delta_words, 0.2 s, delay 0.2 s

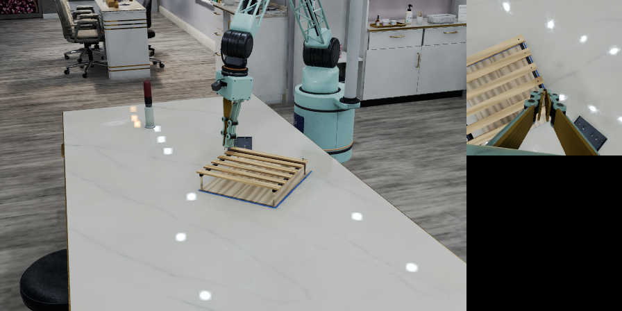R -26 673 1797, -10 99 -2, -49 -3 87, 5. Base. Camera 786, 0 38 93, 100 1 0

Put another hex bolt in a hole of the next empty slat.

R right 16 down 8 away 9 tipaway 0 close 5
